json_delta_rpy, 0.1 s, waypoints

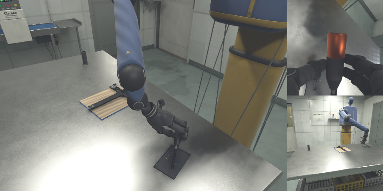R 598 112 84, -60 27 -75, -32 78 54, 27, tips 0 -26 176, 15 23 178, -15 23 177. Base. Camera 1064 523 669, -48 -69 -54, -82 57 0

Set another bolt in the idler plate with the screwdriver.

{"arm": {"position": {"x": -0.9, "y": -3.5, "z": 1.4}, "rotation": {"roll": 0.3, "pitch": 0.7, "yaw": 0.3}, "grip": 0.08, "thumb": {"thumb_x": 0.0, "thumb_y": 20.6, "thumb_z": -7.6}, "index": {"index_x": 0.0, "index_y": -15.5, "index_z": -5.0}, "middle": {"middle_x": 0.0, "middle_y": -15.6, "middle_z": -5.6}}}
